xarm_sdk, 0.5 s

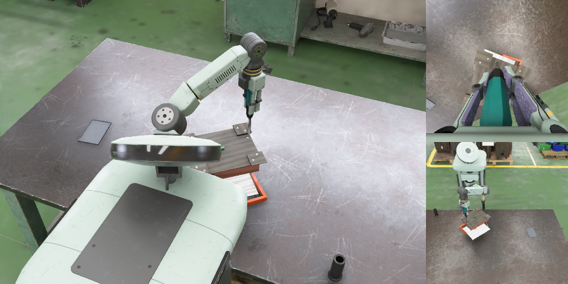R 764 1 342, 0 -1 -100, -51 -86 1, 27. Base. Camera -529 -409 1448, 67 29 -69, 39 -92 -1
arm.set_servo_cartesian([763.7, 0.7, 342.2, 179.6, 0.0, -30.7])
arm.set_gripper_position(189)
base.move(0.0, 0.0, 0.0)

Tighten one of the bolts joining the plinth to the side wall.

arm.set_servo_cartesian([765.8, 2.2, 344.4, 179.6, -0.2, -91.9])
arm.set_gripper_position(1)
